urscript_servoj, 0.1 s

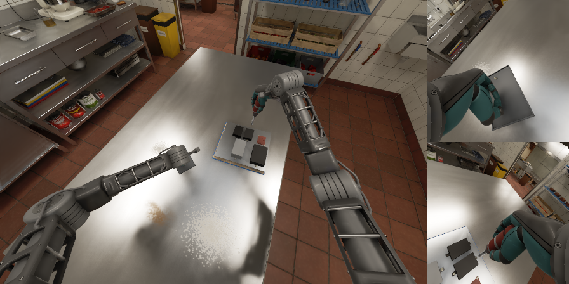R joints 60 19 -32 63 36 -78 7, 736 -212 971, -5 -1 -100, 98 20 -5, 27, tips 15 23 124, 24 65 125, 7 66 126, -10 43 56. L joints 53 37 -77 99 32 -90 101, 529 170 780, -12 -9 -99, -76 -63 15, 0, tips 18 -39 106, 19 -52 108, 7 -44 69, -10 -41 61. Torso joints 326. Base. Head 0 58. Camera 228 0 1475, 52 0 -85, 0 -100 0
servoj([1.0438, 0.3263, -0.5529, 1.1038, 0.6223, -1.3562, 0.1233]) # right
rq_move(183) # right
set_thumb([0.015, 0.023, 0.124]) # right
set_index([0.024, 0.065, 0.125]) # right
set_middle([0.007, 0.066, 0.126]) # right
set_ring([-0.010, 0.043, 0.056]) # right
servoj([0.9240, 0.6482, -1.3432, 1.7255, 0.5544, -1.5706, 1.7571]) # left
rq_move(255) # left
set_thumb([0.018, -0.039, 0.106]) # left
set_index([0.019, -0.052, 0.108]) # left
set_middle([0.007, -0.044, 0.069]) # left
set_ring([-0.010, -0.041, 0.061]) # left
set_torso([0.326])
set_base([0.000, 0.000, 0.0000])
set_head([0.0013, 1.0191])

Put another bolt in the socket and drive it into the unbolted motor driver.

servoj([1.0447, 0.3266, -0.5530, 1.1037, 0.6225, -1.3574, 0.1226]) # right
rq_move(221) # right
set_thumb([0.017, 0.053, 0.114]) # right
set_index([0.022, 0.050, 0.120]) # right
set_middle([0.005, 0.050, 0.119]) # right
set_ring([-0.010, 0.042, 0.056]) # right
servoj([0.9271, 0.7047, -1.4028, 1.8232, 0.4985, -1.5137, 1.7022]) # left
rq_move(254) # left
set_thumb([0.018, -0.041, 0.105]) # left
set_index([0.020, -0.049, 0.107]) # left
set_middle([0.007, -0.044, 0.068]) # left
